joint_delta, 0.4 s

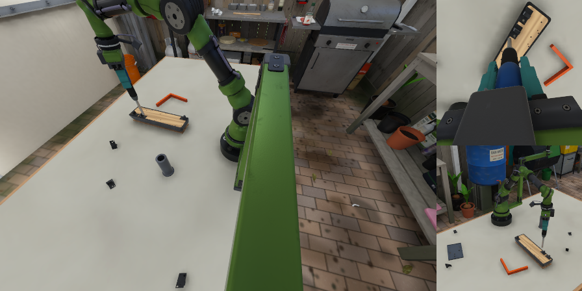R joints -10 29 -23 72 -15 94 -78, 486 -40 237, 5 2 -100, 59 -81 1, 34. Camera -3 427 540, 14 -60 -78, -97 -23 0

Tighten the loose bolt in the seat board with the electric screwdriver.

R511516502484505501494466
